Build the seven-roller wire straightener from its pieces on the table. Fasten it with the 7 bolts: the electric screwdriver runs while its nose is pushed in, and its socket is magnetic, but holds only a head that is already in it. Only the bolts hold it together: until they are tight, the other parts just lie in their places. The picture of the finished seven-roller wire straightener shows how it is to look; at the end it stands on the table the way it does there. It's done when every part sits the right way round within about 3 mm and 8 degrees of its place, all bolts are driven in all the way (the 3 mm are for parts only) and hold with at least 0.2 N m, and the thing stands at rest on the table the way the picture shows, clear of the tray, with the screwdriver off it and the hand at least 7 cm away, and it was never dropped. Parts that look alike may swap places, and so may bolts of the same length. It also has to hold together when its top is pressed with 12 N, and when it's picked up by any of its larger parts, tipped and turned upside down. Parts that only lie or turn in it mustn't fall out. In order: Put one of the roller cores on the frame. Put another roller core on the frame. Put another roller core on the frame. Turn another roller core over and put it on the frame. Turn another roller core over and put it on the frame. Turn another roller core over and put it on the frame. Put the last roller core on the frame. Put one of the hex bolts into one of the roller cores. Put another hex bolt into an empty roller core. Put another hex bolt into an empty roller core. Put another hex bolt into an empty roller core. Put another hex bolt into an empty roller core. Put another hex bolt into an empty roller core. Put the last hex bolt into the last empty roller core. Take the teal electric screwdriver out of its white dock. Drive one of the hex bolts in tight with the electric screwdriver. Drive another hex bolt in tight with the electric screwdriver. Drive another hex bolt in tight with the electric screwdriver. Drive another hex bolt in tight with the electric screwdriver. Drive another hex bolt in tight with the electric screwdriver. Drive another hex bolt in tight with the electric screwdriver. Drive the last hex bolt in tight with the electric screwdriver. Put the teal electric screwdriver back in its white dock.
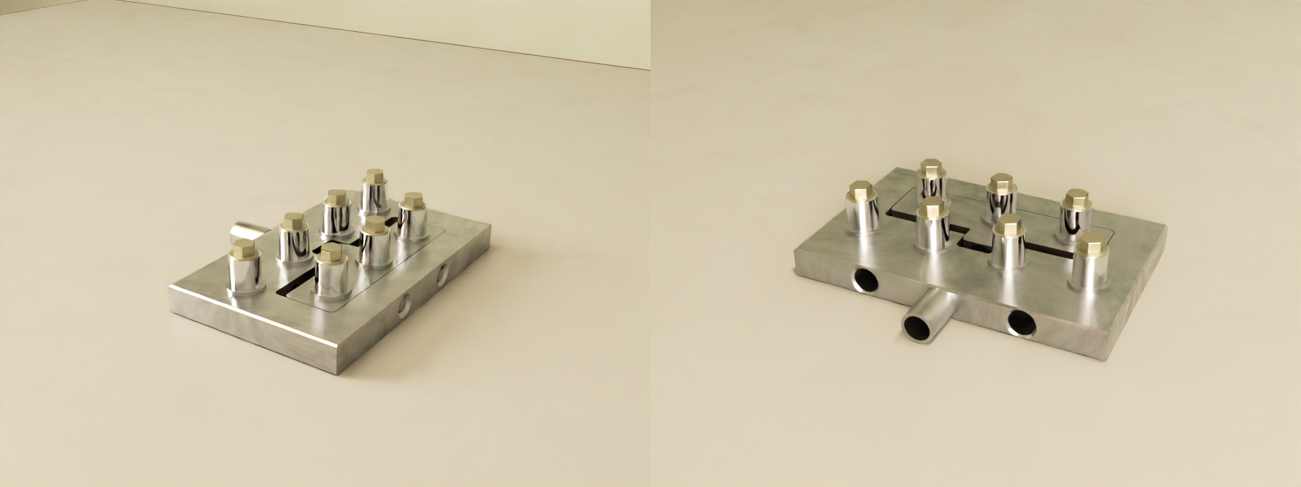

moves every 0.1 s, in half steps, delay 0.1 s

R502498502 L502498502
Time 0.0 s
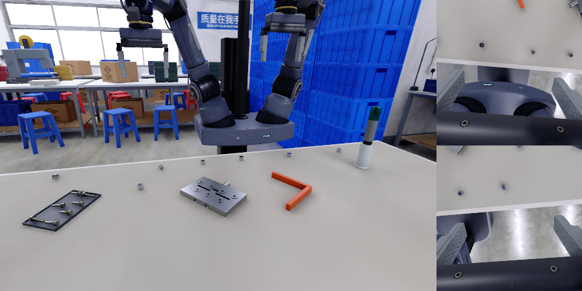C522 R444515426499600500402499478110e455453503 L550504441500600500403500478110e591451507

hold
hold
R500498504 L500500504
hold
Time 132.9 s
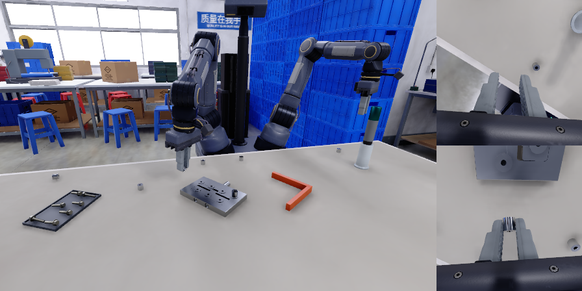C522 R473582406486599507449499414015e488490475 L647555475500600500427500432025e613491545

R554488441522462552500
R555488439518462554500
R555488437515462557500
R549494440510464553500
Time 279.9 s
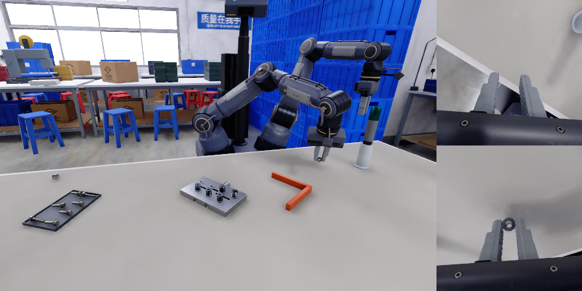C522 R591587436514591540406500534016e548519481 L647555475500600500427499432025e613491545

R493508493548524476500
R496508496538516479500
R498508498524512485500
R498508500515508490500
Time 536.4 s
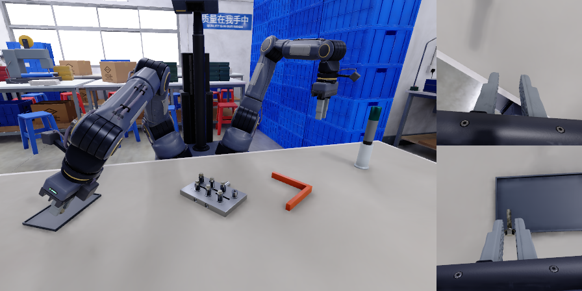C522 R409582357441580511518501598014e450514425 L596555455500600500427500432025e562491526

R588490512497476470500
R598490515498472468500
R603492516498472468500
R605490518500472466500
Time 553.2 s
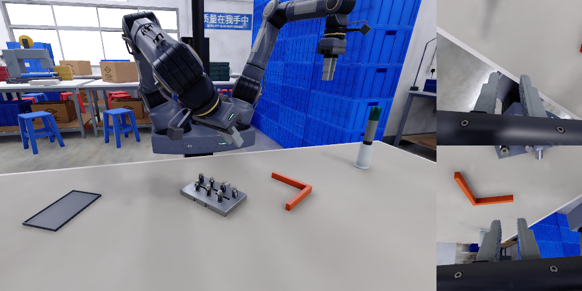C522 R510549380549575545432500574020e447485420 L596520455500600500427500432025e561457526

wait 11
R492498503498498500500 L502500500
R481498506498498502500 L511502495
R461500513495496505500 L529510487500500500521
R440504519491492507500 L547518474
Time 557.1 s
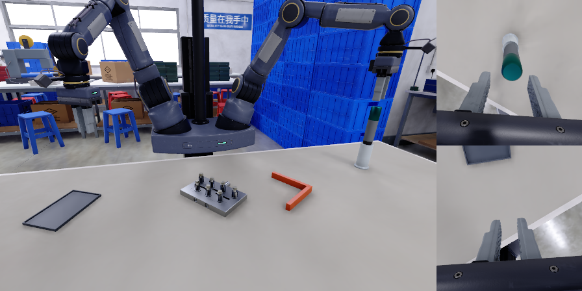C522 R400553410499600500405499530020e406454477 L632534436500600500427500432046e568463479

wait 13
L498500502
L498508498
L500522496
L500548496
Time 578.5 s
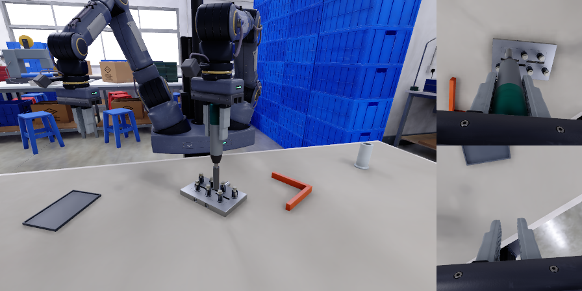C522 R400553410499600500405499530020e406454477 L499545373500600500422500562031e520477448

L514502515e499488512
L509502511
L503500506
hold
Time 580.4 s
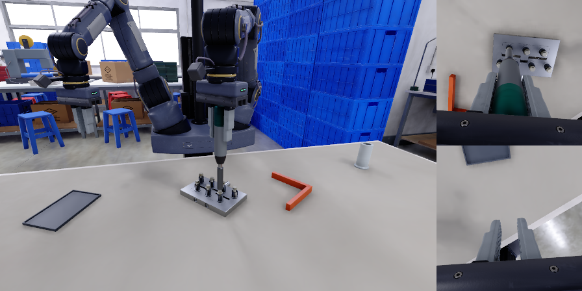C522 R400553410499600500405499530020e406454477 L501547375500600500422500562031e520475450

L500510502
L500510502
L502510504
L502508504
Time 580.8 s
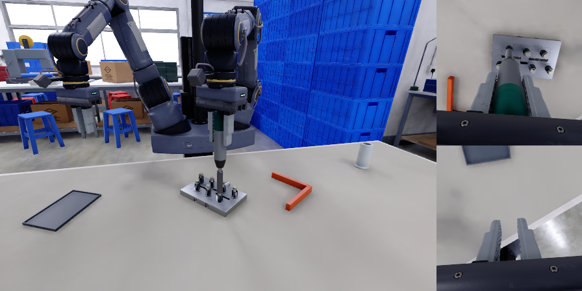C522 R400553410499600500405499530020e406454477 L501550375500600500422500562031e520475450

L502510504
hold
hold
L500506502
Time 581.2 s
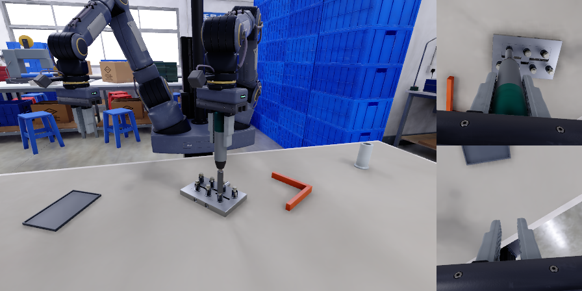C522 R400553410499600500405499530020e406454477 L501550375500600500422500562031e520475450

L500508502
hold
hold
hold
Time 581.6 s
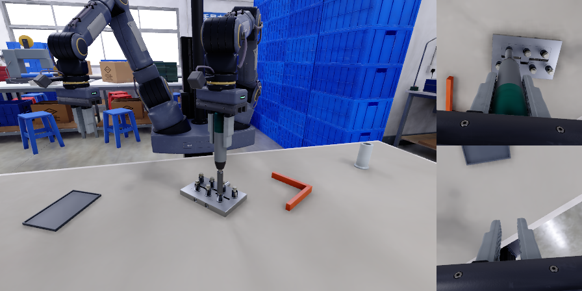C522 R400553410499600500405499530020e406454477 L501551375500600500422500562031e520476450

hold
hold
hold
Le521502493
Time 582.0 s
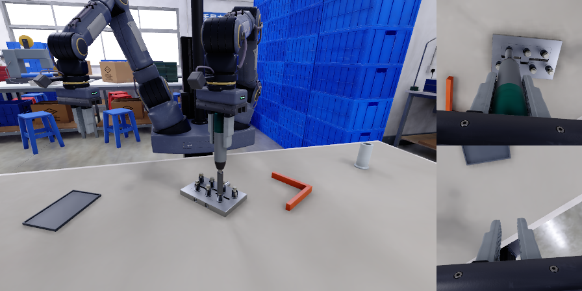C522 R400553410499600500405499530020e406454477 L501551375500600500422500562031e520476449

hold
L502506502
L502508502498500500500
L502510504
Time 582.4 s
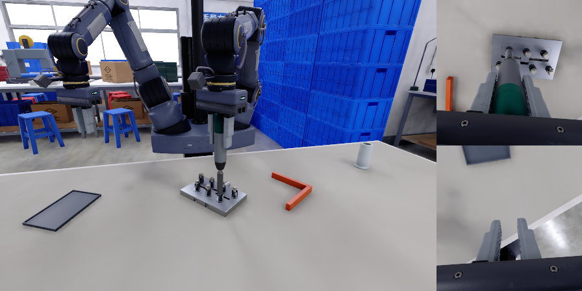C522 R400553410499600500405499530020e406454477 L501551375500600500422500562031e523476449

hold
L502508504
L502510502
hold
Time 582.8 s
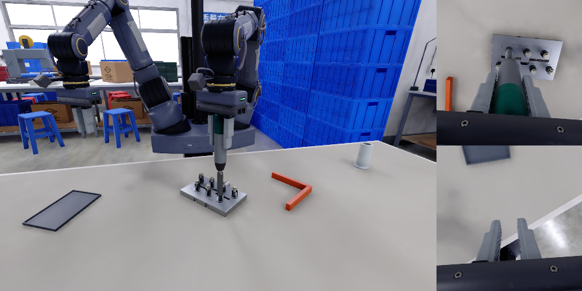C522 R400553410499600500405499530020e406454477 L501552375500600500422500562031e523476449

L502510502
hold
L502510502
L502510502
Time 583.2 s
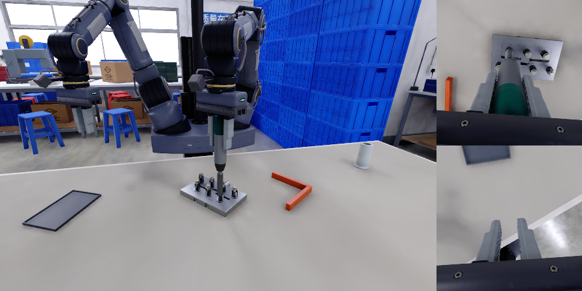C522 R400553410499600500405499530020e406454477 L501552375500600500422500562031e523476449

L502510502
L502512502
hold
hold
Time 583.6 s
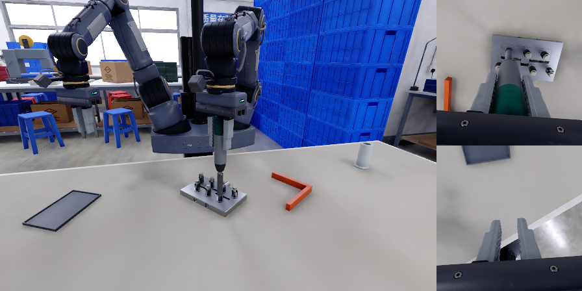C522 R400553410499600500405499530020e406454477 L501552375500600500421500561030e523476449

L502512504
hold
hold
hold
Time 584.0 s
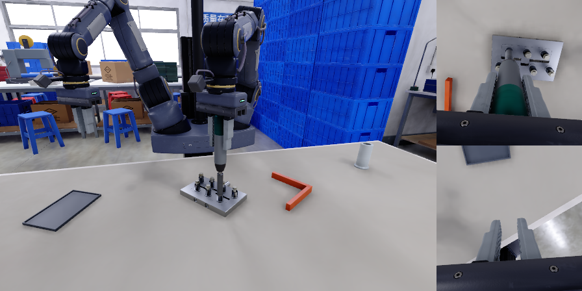C522 R400553410499600500405499530020e406454477 L501552375500600500422500562030e523476449

hold
hold
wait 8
Le523508489
hold
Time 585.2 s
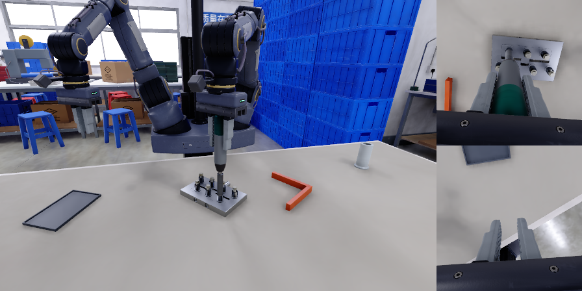C522 R400553410499600500405499530020e406454477 L501552375500600500422500562030e523476449

hold
hold
hold
hold
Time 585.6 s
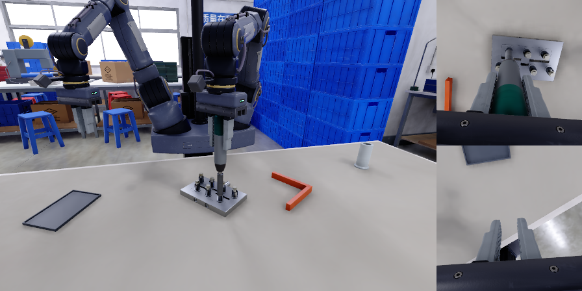C522 R400553410499600500405499530020e406454477 L501552375500600499422500562030e526476448

hold
hold
hold
hold
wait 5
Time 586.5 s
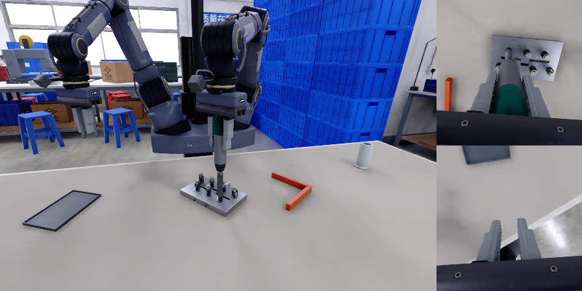C522 R400553410499600500405499530020e406454477 L501552375500600499422500562030e526476448

hold
hold
hold
hold
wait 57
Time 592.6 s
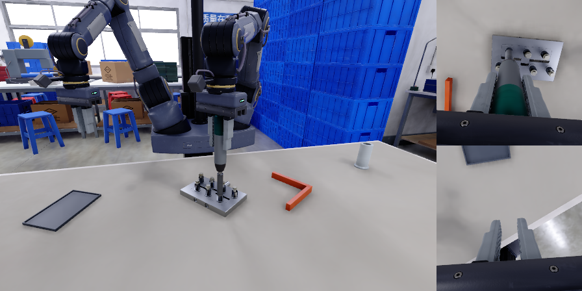C522 R400553410499600500405499530020e406454477 L501552375500600499422500562030e526476448

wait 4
L502508504
L502498504
L499484508
L490466515
L477456525
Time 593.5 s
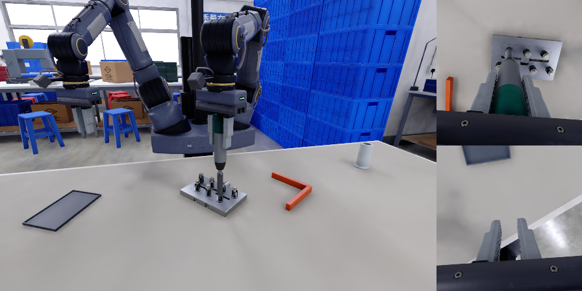C522 R400553410499600500405499530020e406454477 L501551376500600499422501562030e526476449

L464466534
L465490530
L474502521
L487502512
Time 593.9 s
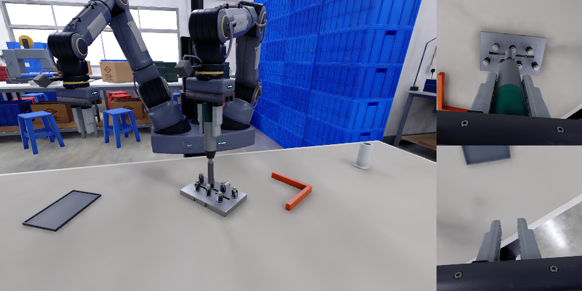C522 R400553410499600500405499530020e406454477 L494546381500600500422500562030e524472452

L497500506
hold
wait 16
L500498502
L500504500
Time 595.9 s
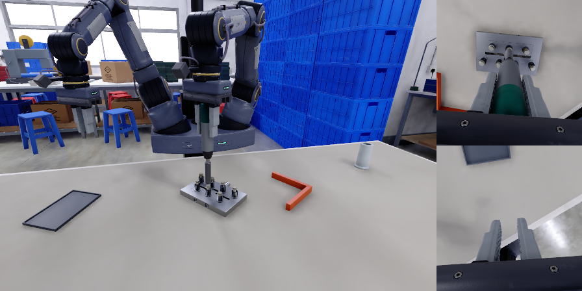C522 R400553410499600500405499530020e406454477 L493547382500600500422500562030e523472453

L500508500
L500510502
L500508502
L502510502
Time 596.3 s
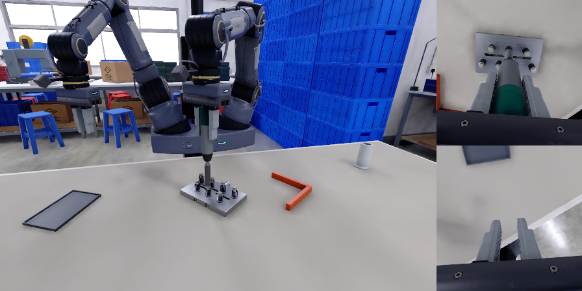C522 R400553410499600500405499530020e406454477 L492549382500600500422500562030e523472452

hold
hold
L500506502
hold
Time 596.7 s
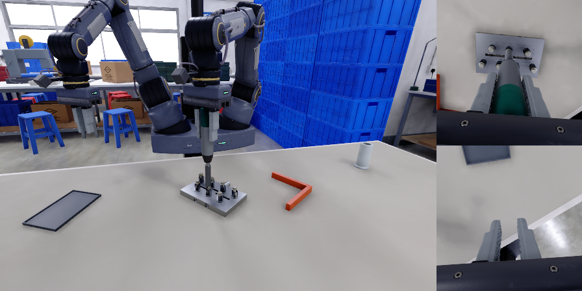C522 R400553410499600500405499530020e406454477 L493549381501600500422501562030e523473452

L500508504
hold
hold
hold
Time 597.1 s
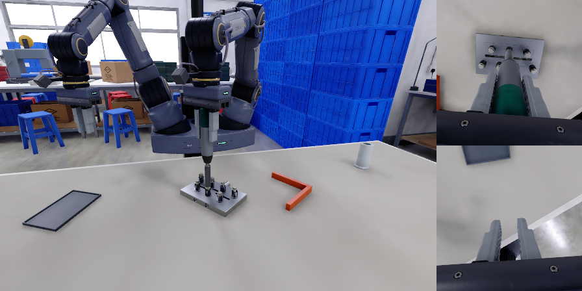C522 R400553410499600500405499530020e406454477 L493550381500600499422501562030e523473452

L500502504
hold
hold
hold
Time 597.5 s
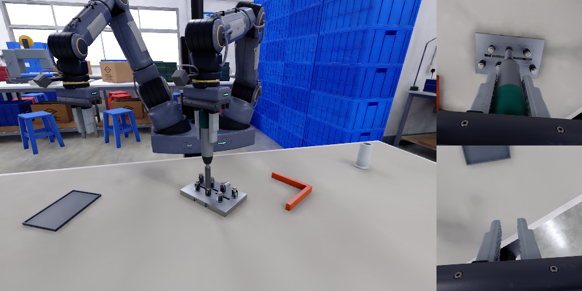C522 R400553410499600500405499530020e406454477 L493550382501600499422501562030e523473452

hold
Le507504493
hold
L502504502
L502508502
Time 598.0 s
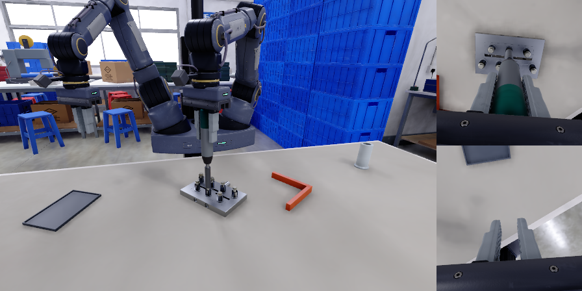C522 R400553410499600500405499530020e406454477 L492550382501600500422501562030e524473452

L502510502
hold
L502508502
L502510502
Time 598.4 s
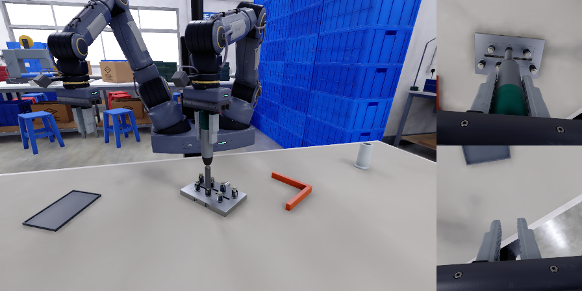C522 R400553410499600500405499530020e406454477 L493551382500600500422501562030e524473451

hold
hold
L500510502
hold
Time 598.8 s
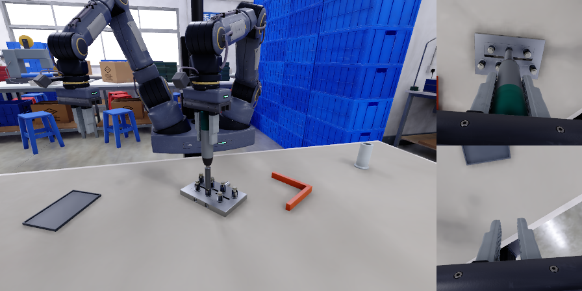C522 R400553410499600500405499530020e406454477 L493551382500600500422500562030e524473451

hold
L502510502
hold
L502510502
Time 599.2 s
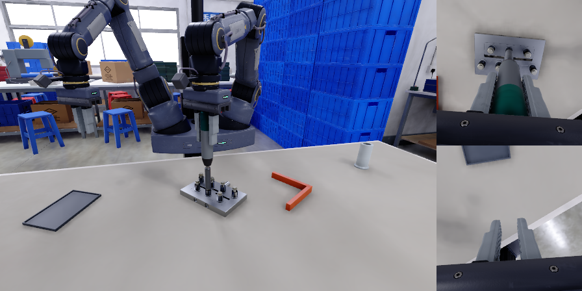C522 R400553410499600500405499530020e406454477 L493552382501600500422501562030e524474451

hold
L500510502
hold
L502510504
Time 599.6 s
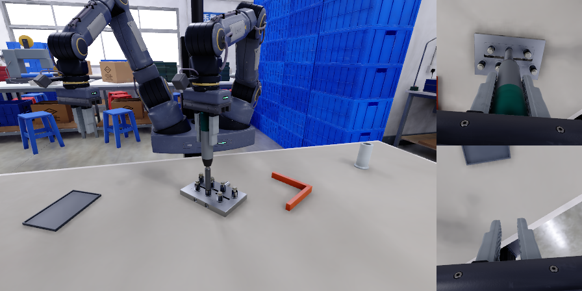C522 R400553410499600500405499530020e406454477 L493552382501600500422501562030e524474451

L502510504
L502510502
L500510502
hold
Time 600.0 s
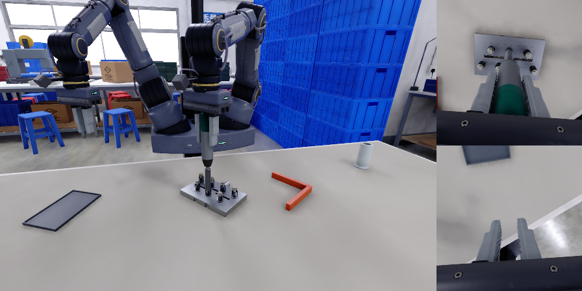C522 R400553410499600500405499530020e406454477 L493552382500600500422500562030e524474451

L502510502
L502510502
hold
hold
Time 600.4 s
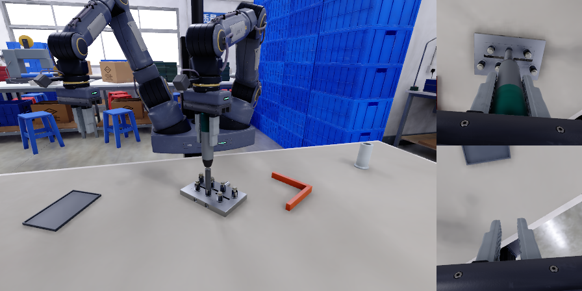C522 R400553410499600500405499530020e406454477 L493552382500600500421500562030e524474451

hold
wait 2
Le511506493
hold
hold
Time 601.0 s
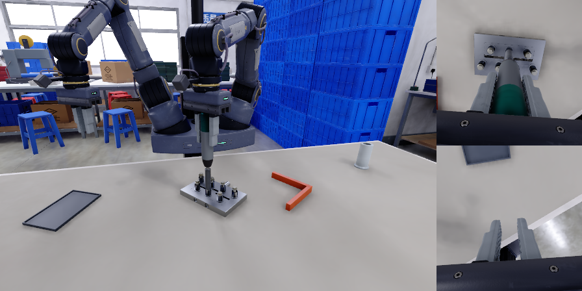C522 R400553410499600500405499530020e406454477 L493552382501600500422501562030e524474451

hold
hold
hold
hold
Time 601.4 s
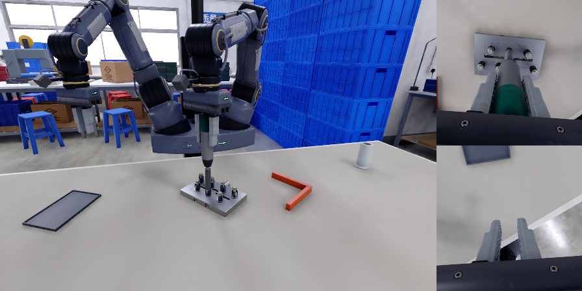C522 R400553410499600500405499530020e406454477 L493552382501600500422500562030e525474450

hold
hold
hold
hold
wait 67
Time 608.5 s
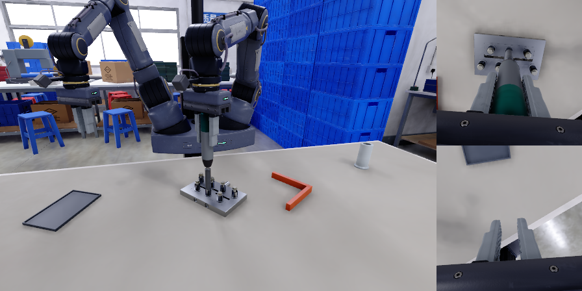C522 R400553410499600500405499530020e406454477 L493552382501600500422500562030e525474450

hold
L500506502
L500496502
L497480506
L486462516
L475454525
L464470534
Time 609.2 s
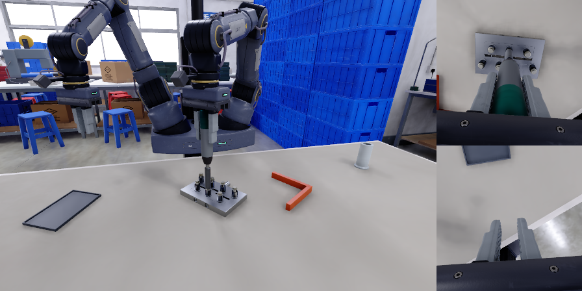C522 R400553410499600500405499530020e406455477 L492549382501600499422502562030e525473452

L469492530
L478504523
L491504513
L497502506
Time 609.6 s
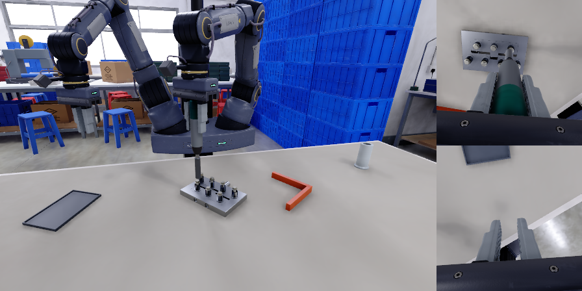C522 R400553410499600500405499530020e406454477 L485546388500600500422500562030e523470455

hold
hold
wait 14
L502500502
L502504502
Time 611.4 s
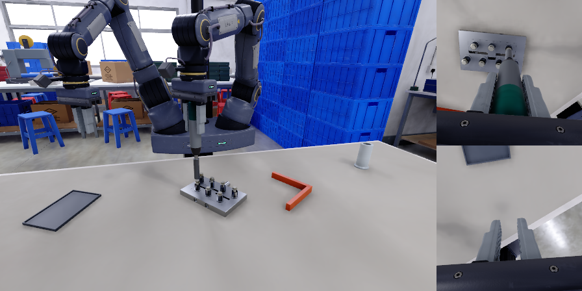C522 R400553410499600500405499530020e406454477 L485547388500600500422500562030e523470455

L504508502
L502510502
L502510502
L502510504
